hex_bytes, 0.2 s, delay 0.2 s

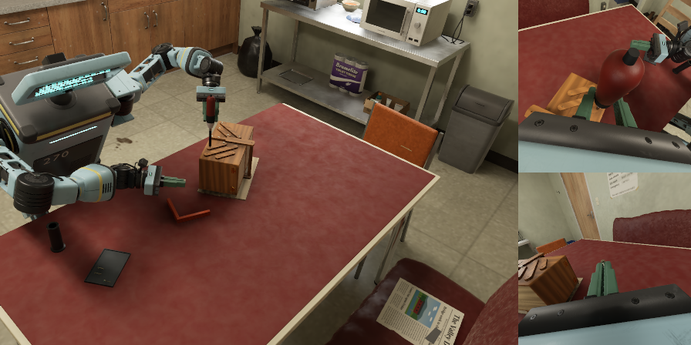R -186 966 1231, 99 10 7, 7 0 -100, 2. L -114 863 1513, 6 69 -72, -100 0 -8, 33. Base. Camera 1174, 5 59 81, 100 -8 0

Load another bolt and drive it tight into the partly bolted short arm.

800800800800800800FFF7F47FE80A800800800CB5800800800
